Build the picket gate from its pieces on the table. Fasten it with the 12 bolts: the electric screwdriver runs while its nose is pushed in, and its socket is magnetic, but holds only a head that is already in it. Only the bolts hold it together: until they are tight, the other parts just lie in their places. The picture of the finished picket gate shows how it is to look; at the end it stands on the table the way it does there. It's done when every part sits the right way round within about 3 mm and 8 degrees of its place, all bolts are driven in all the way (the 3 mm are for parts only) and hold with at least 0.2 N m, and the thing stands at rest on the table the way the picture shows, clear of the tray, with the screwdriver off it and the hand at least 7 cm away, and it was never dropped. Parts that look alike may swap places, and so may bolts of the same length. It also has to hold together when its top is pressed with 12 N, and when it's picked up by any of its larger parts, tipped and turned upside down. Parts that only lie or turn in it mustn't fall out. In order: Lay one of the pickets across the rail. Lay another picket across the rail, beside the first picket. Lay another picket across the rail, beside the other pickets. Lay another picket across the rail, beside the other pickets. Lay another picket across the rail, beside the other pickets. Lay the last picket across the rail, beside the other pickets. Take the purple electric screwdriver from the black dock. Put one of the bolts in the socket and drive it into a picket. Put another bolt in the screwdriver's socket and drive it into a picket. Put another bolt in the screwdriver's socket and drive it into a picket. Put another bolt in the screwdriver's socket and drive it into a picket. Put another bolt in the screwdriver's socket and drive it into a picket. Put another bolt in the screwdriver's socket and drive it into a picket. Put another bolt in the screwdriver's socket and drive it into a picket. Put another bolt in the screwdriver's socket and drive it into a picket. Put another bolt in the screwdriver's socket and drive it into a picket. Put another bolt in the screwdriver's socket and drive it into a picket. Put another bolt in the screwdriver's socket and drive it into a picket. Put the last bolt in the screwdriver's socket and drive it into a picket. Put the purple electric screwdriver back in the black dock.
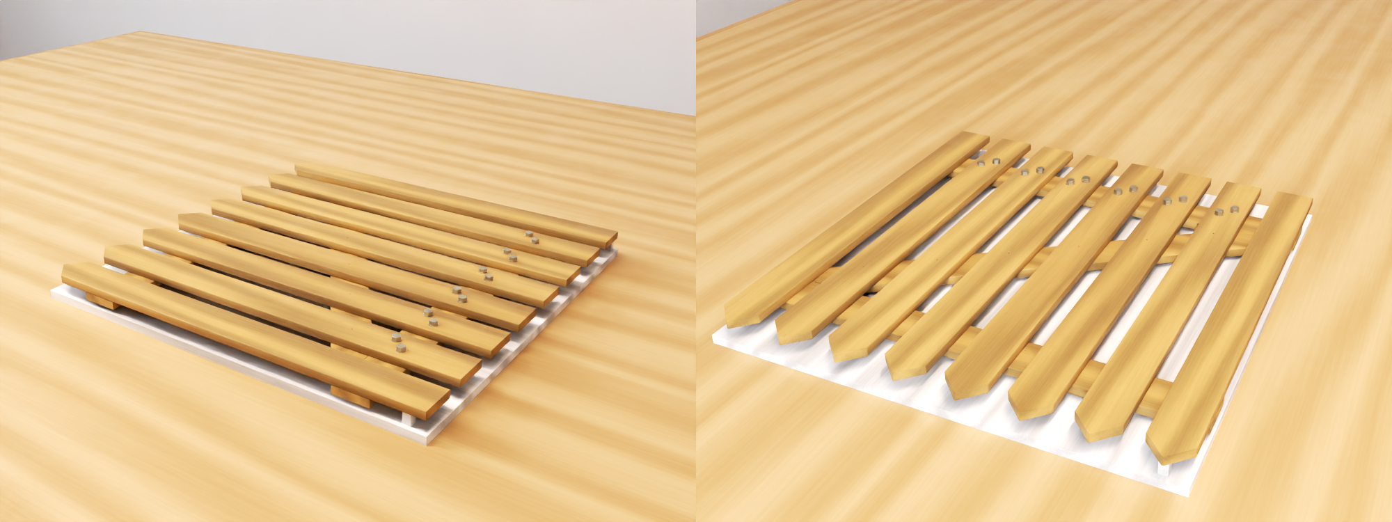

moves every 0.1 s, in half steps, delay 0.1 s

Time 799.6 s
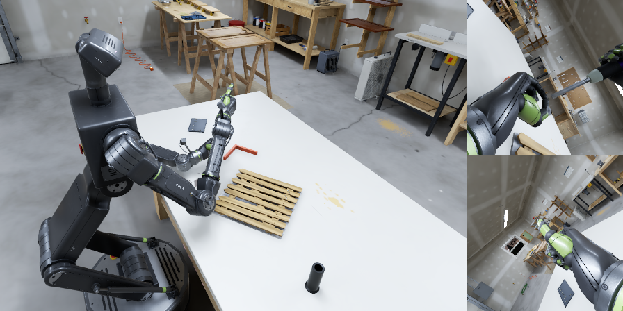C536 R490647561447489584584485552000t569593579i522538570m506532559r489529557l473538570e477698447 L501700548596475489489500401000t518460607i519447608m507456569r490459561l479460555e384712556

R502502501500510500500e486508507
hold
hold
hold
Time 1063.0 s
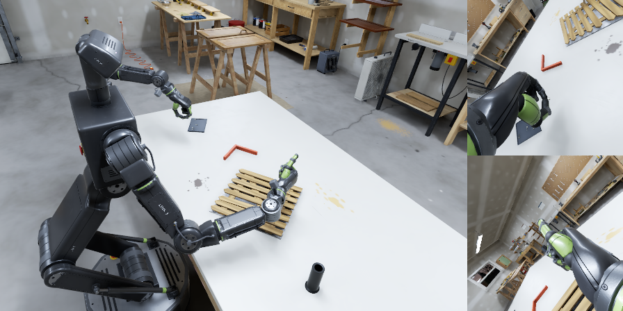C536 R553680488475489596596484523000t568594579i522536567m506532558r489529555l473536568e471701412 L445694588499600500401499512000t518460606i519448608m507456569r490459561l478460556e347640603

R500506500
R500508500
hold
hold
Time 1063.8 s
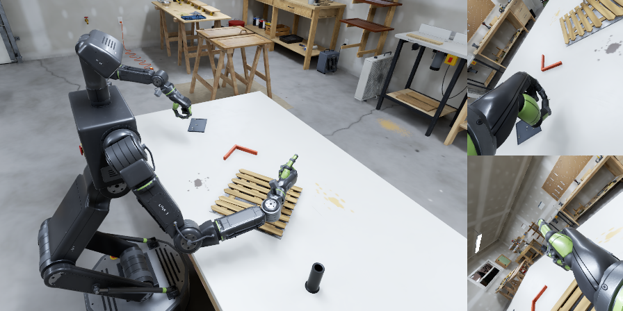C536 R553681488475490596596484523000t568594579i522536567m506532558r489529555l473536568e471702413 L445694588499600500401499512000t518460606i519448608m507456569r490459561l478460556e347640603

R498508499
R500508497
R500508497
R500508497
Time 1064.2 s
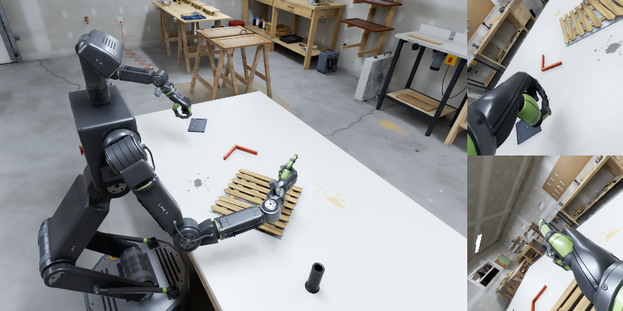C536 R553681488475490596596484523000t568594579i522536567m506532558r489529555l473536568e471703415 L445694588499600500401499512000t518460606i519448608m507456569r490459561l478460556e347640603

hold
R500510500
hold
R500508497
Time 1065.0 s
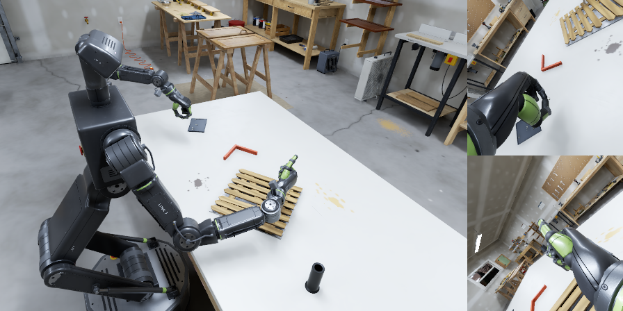C536 R553682488475490596596484523000t568594579i522536567m506532558r489529555l473536568e470703415 L445694588499600500401500512000t518460606i519448608m507456569r490459561l478460556e347640603

hold
R501510498
hold
hold
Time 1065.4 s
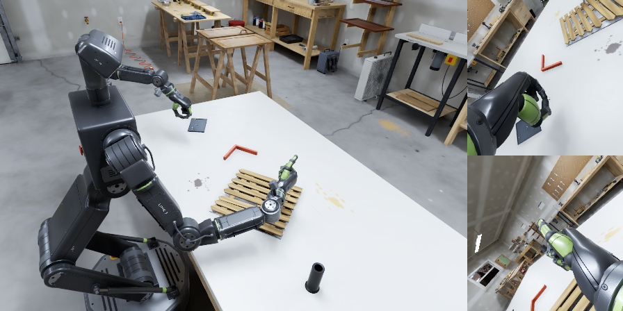C536 R553682488475490596596484523000t568594579i522536567m506532558r489529555l473536568e470703415 L445694588499600500401500512000t518460606i519448608m507456569r490459561l478460556e347640603

R500510497
hold
hold
hold
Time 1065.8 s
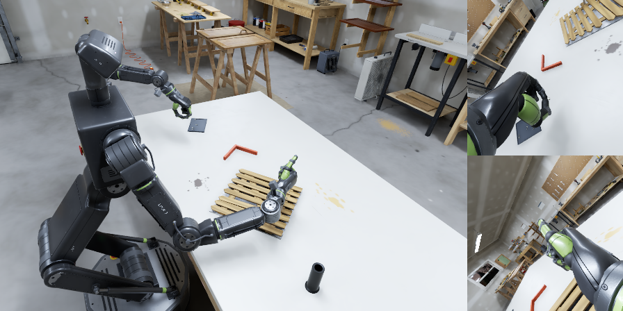C536 R553682488475490596596484523000t568594579i522536567m506532558r489529555l473536568e470703415 L445694588499600500401500512000t518460606i519448608m507456569r490459561l478460556e347640603

hold
R500510497
hold
hold
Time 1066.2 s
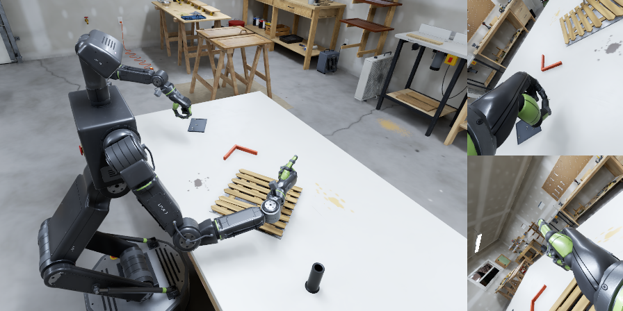C536 R553682488475490596596484523000t568594579i522536567m506532558r489529555l473536568e470703415 L445694588499600500401500512000t518460606i519448608m507456569r490459561l478460556e347640603

hold
R501510498
hold
hold
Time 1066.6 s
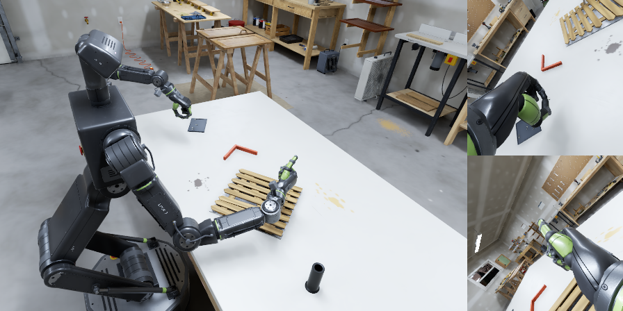C536 R553682488475490596596484523000t568594579i522536567m506532558r489529555l473536568e470703415 L445693588499600500401500512000t518460606i519448608m507456569r490459561l478460556e347640603

hold
hold
R500510497
hold
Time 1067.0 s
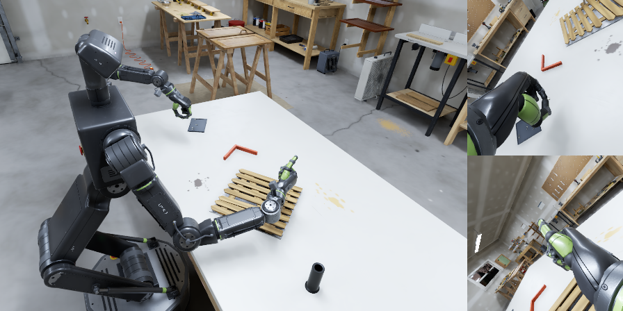C536 R553682488475490596596484523000t568594579i522536567m506532558r489529555l473536568e470703415 L445694588499600500401500512000t518460606i519448608m507456569r490459561l478460556e347640603

hold
hold
R501510498l500501497
hold
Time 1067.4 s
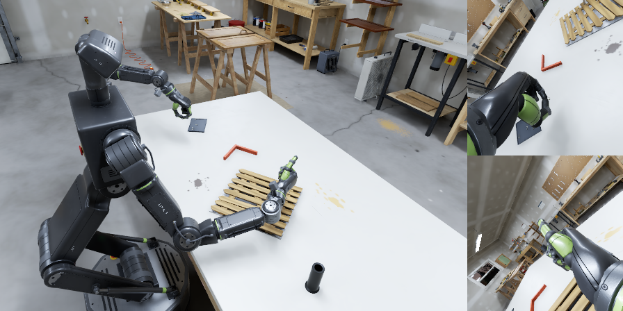C536 R553683488475490596596484524000t568594579i522536567m506532558r489529555l473536568e470703415 L445693588499600500401500512000t518460606i519448608m507456569r490459561l478460556e347640603

hold
hold
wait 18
R501490496
R501464496
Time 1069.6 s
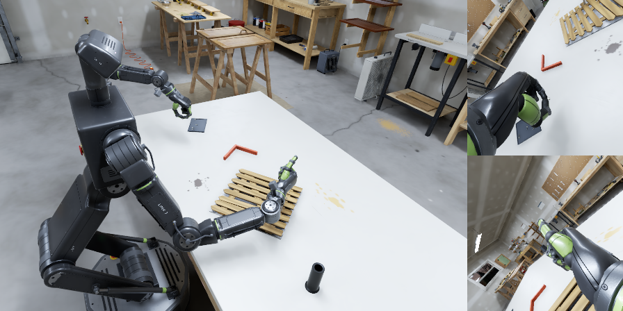C536 R553683488475490596596484523000t568594579i522536567m506532558r489529555l473536568e470703415 L445693588499600500401500512000t518460606i519448608m507456569r490459561l478460556e347640603

R501464496
R498474496
hold
R497494497501500498500
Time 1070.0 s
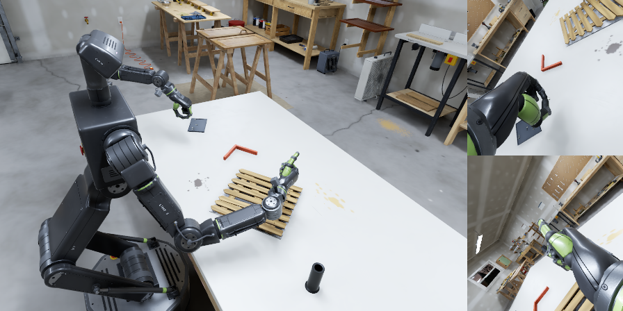C536 R553677488475489596596485523000t568594579i522536567m506532558r489529555l473536568e471702414 L446694588499600500401499512000t518460606i519448608m507456569r490459561l478460556e347640603

hold
hold
hold
hold
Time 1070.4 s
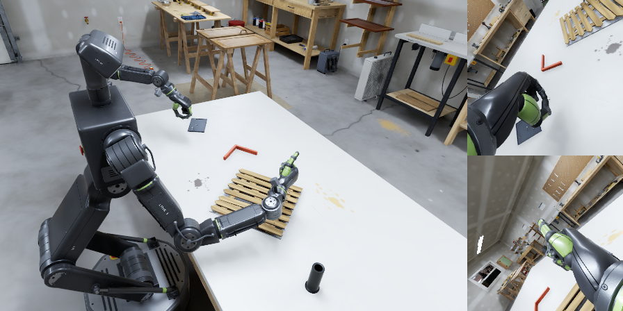C536 R553677488475488596596484523000t568594579i522536567m506532558r489529555l473536568e471702414 L445694588499600500401499512000t518460606i519448608m507456569r490459561l478460556e347640603

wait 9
Li500501500
hold
hold
hold
hold
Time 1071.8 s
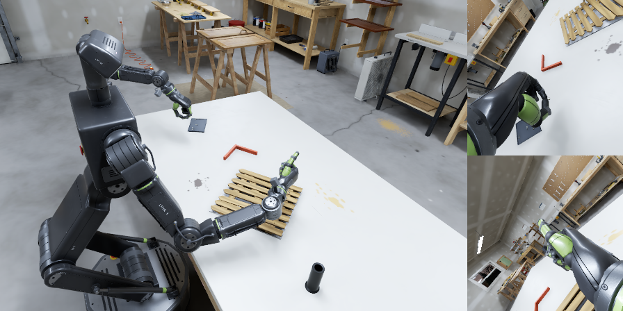C536 R553677488475488596596484523000t568594579i522536567m506532558r489529555l473536568e471702414 L445694588499600500401499512000t518460606i519448608m507456569r490459561l478460556e347640603

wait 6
Lt501498499
hold
hold
Li500502499
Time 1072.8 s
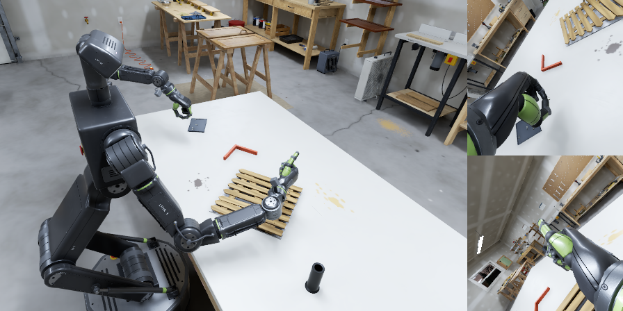C536 R553677488475488596596484523000t568594579i522536567m506532558r489529555l473536568e471702414 L445694588499600500401499512000t518460606i519448608m507456569r490459561l478460556e347640603

hold
hold
hold
Lt500498499
hold
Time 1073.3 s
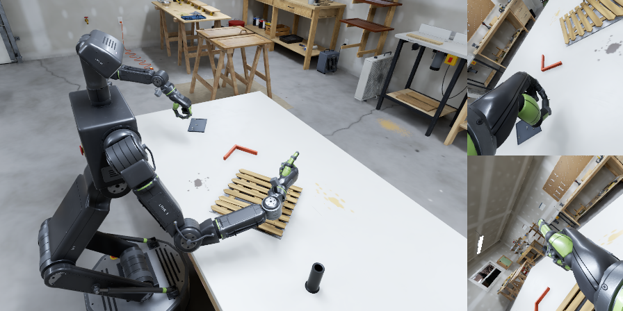C536 R553677488475488596596484523000t568594579i522536567m506532558r489529555l473536568e471702414 L445694588499600500401499512000t518460606i519448608m507456569r490459561l478460556e347640603

hold
hold
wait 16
R496492502 L503498497496500499500
R493488505 L506498492490500497500
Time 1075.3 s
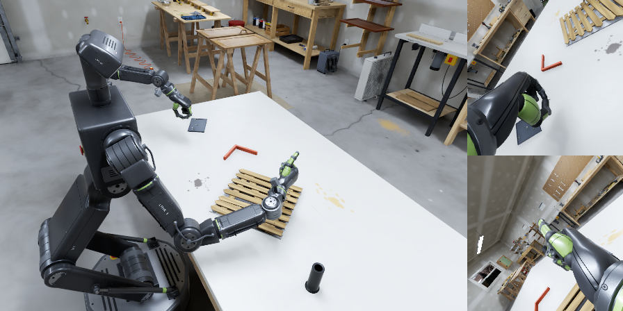C536 R553677488475488596596484523000t568594579i522536567m506532558r489529555l473536568e471702414 L446694588499600499401499512000t518460606i519448608m507456569r490459561l478460556e347641603

R486482514498496499500 L516498487481502495500
R477476522498494499500 L524500481471502494500
R470470530498494499500 L529500477465502495500
R466470535500492500500e502496491 L532500477464500494500
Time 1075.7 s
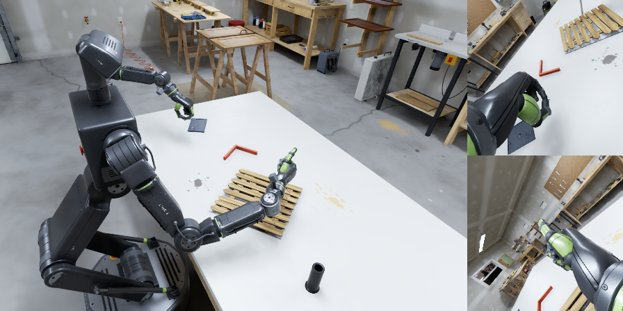C536 R550674491472489595595484526000t568594579i522536567m506532558r489529555l473536568e471702414 L449694585502599486401504512000t518460606i519448608m507456569r490459561l478460556e349641604

R464472538500492500500 L532500477462498492500
R464470538500492500500 L530500476461496494500
R464470538498492499500 L532502474463494495500
R464470538498492499500 L533502473464492494500
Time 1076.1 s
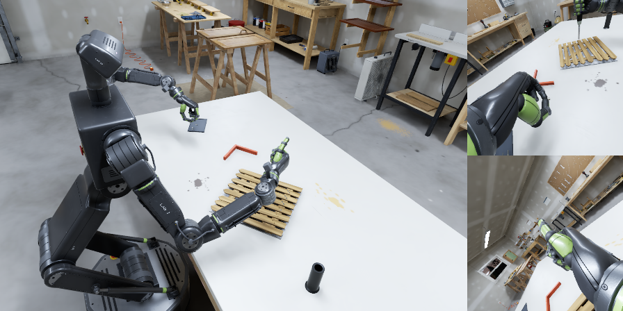C536 R542667500466488593594484532000t568594579i522536567m506532558r489529555l473536568e472701413 L457694578508589456401512508000t518460606i519448608m507456569r490459561l478460556e356645605

R464470538498492499500 L532502474465490495500
R465470536500492500500 L530504473464488496500
R465470536500492500500 L530504473465484495500
R464470538500492500500 L529504474467480496500
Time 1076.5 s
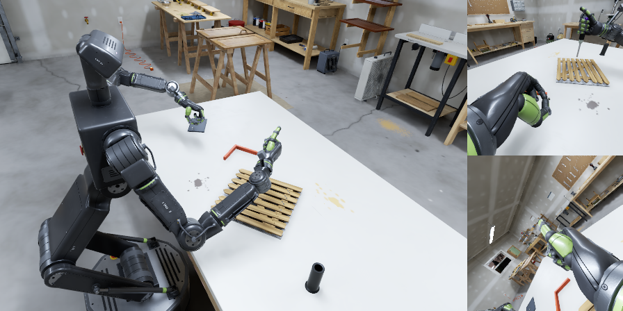C536 R535662507462489592592484537000t568594579i522536567m506532558r489529555l473536568e473701414 L464694573513576437401516498000t518460606i519448608m507456569r490459561l478460556e359649606

R464468538498492499500 L529502474470478496500
R465470536498492499500 L526502475471476494500
R465470536498492499500 L524502473473474496500
R465472536500492500500 L523504475475472495500
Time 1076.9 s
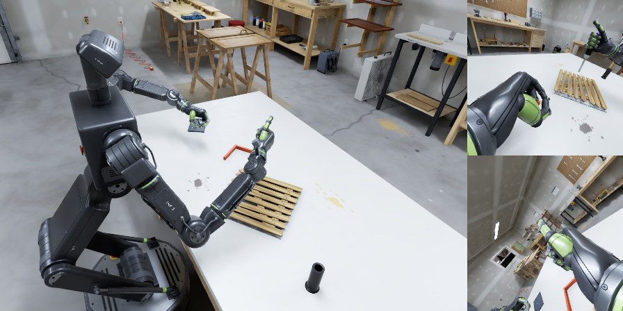C536 R528656516456489589589484542000t568594579i522536567m506532558r489529555l473536568e476699416 L471695567527559424404517479000t518460606i519448608m507456569r490459561l478460556e361654605

R465470536500492500500 L523504475477470494500
R462470536498492499500 L522504477479468494500
R462470536498492499500e520484514 L522504477479468494500
R465472536500492500500 L520502475481466492500e512532492
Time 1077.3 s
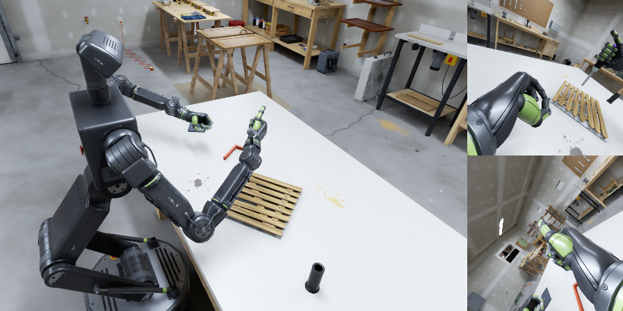C536 R520651524451489586587484547000t567594579i522536567m506532558r489529555l473536568e480697419 L477695563546544423412515456000t518460606i519448608m507456569r490459561l478460556e362660604

R466472535500492500500 L517502476484466492500
R464472535498492499500 L518500478485466490500t500498499
R464470535498492499500 L518506478485466490500
R465470536500492500500 L518506478486466489500
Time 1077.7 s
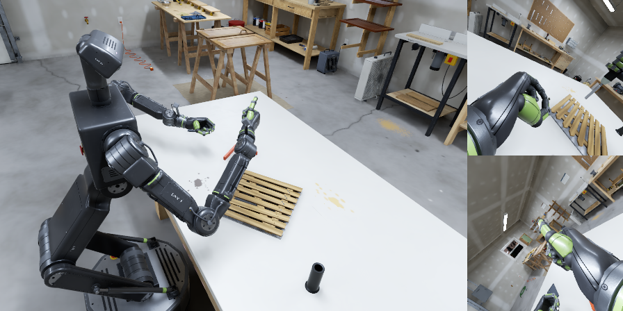C536 R512645532445489583584484553000t567594579i522536567m506532558r489529555l473536568e483694423 L482696559566531432426512433000t518460606i519448608m507456569r490459561l478460556e365667602

R465470536500492500500 L518502478486466489500
R464470538498492499500 L518504481487464487500
R464470535498492499500 L518504481490464487500e530576454
R464470535498492499500 L518506478489466485500
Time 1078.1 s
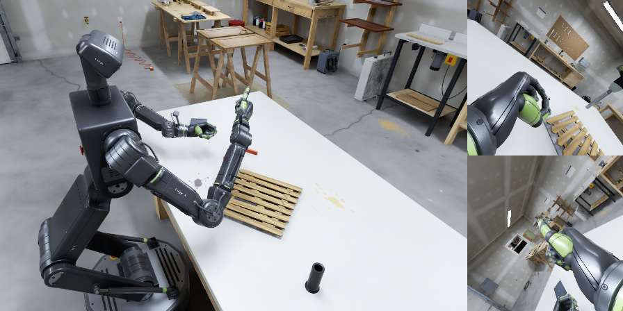C536 R505640540440489580580485558000t567594579i522536567m506532558r489529555l473536568e486692430 L487697555584518449447510416000t518460606i519448608m507456569r490459561l478460556e371679597

R462470536498492499500 L519506480490468484500
R464472538500492500500 L522506479491468480500
R465472536500492500500 L524508481491470477500
R465472536498492499500 L525510479489474476500
